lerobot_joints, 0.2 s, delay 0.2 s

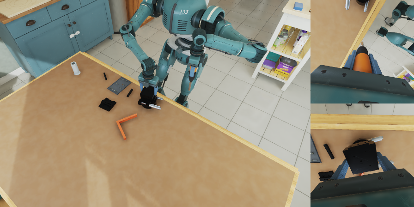R joints 75 -4 -88 65 -104 86 -128, 476 83 107, 0 0 -100, -28 96 0, 82. L joints 88 71 -70 125 -80 105 -15, 350 291 294, 0 0 -100, -94 -35 0, 35. Torso joints 402. Base. Camera 1115 646 1019, -50 -40 -77, -63 78 0
{"right_j1.pos": 75.4, "right_j2.pos": -3.7, "right_j3.pos": -88.1, "right_j4.pos": 64.7, "right_j5.pos": -104.4, "right_j6.pos": 86.4, "right_j7.pos": -127.6, "right_grip.pos": 74, "left_j1.pos": 88.1, "left_j2.pos": 70.9, "left_j3.pos": -69.8, "left_j4.pos": 124.9, "left_j5.pos": -79.8, "left_j6.pos": 105.5, "left_j7.pos": -14.6, "left_grip.pos": 32, "t1.pos": 401.7, "forward.pos": 0.0, "left.pos": 0.0, "turn_left.pos": 0.0}

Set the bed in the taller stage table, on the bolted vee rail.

{"right_j1.pos": 75.3, "right_j2.pos": -3.8, "right_j3.pos": -88.2, "right_j4.pos": 64.3, "right_j5.pos": -104.7, "right_j6.pos": 85.8, "right_j7.pos": -128.1, "right_grip.pos": 65, "left_j1.pos": 88.2, "left_j2.pos": 70.9, "left_j3.pos": -69.7, "left_j4.pos": 125.0, "left_j5.pos": -79.7, "left_j6.pos": 105.6, "left_j7.pos": -14.5, "left_grip.pos": 23, "t1.pos": 402.0, "forward.pos": 0.0, "left.pos": 0.0, "turn_left.pos": 0.0}
